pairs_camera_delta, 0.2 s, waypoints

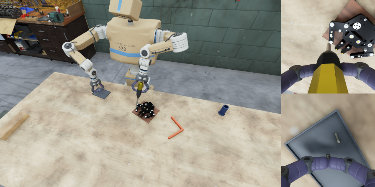R -384 -17 1266, 5 67 74, 88 -37 28, 0, tips 0 -7 129, 0 7 130. L -12 -9 1012, -19 87 45, 98 17 9, 28, tips 0 23 130, 0 -21 130. Base. Camera 916, -5 -68 -73

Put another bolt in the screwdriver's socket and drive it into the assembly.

R: position x=+3 y=+0 z=-2 rotation rx=+1.1 ry=+16.2 rz=+17.4 thumb thumb_x=+0 thumb_y=+2 thumb_z=-2 index index_x=+0 index_y=-6 index_z=-4 | L: position x=-23 y=-15 z=+27 rotation rx=+2.5 ry=-6.0 rz=+7.8 grip=-15 thumb thumb_x=+0 thumb_y=-15 thumb_z=-8 index index_x=+0 index_y=+24 index_z=-14 | base forward=+0 left=+0 turn_left=+0.0
